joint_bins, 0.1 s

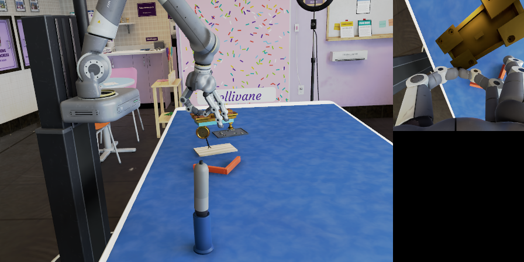R joints -28 18 -24 127 9 59 -20, 418 95 172, -20 19 -96, 96 -14 -23, 0, tips 0 -12 158, 30 105 171, 0 9 159, -30 105 170. Torso joints 743. Base. Camera 780 -1210 504, -26 92 -28, 96 26 -6

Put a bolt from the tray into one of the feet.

128 128 128 128 128 128 128 0 128 128 128 128 128 128 128 128 128 128 128 128 128 128 128 128
